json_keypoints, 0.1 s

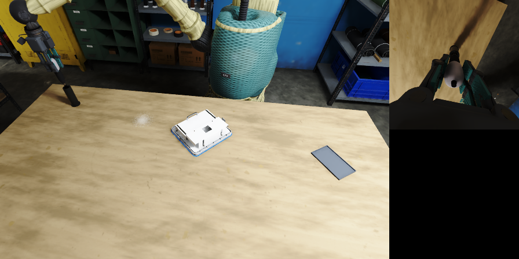R 776 -635 236, -1 1 -100, -93 -38 1, 33. Base. Camera 1216 382 750, -59 -34 -73, -50 87 -1
{"arm": {"points": [777.3, -635.7, 355.6, 800.0, -624.9, 235.4, 751.2, -644.7, 235.9]}, "base": [0.0, 0.0, 0.000]}

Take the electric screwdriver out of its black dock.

{"arm": {"points": [777.4, -635.8, 401.0, 785.2, -631.2, 280.9, 766.7, -638.7, 281.1]}, "base": [0.0, 0.0, 0.001]}
